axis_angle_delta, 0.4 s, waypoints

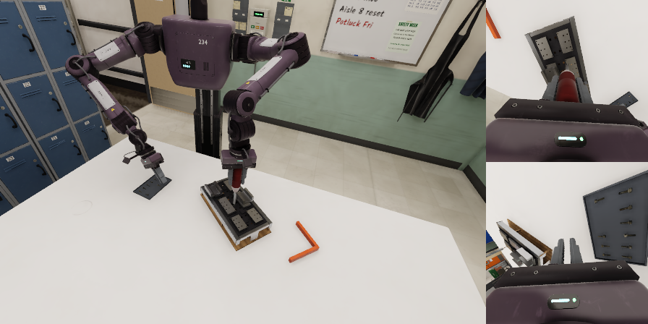R 447 -85 69, 29 50 -81, -46 -67 -58, 10. L 558 243 222, 1 0 -100, 26 -96 0, 33. Base. Camera 1137 272 753, -79 -2 -61, -9 99 9

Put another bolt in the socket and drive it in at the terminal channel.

right position: -0.7 -3.3 -1.2; rotation: -0.15 0.58 -0.80 35.3
left position: 0.1 0.5 -1.2; rotation: 0.10 0.00 -0.99 1.4; gripper: 2.3
base: 0.0 0.0 0.0
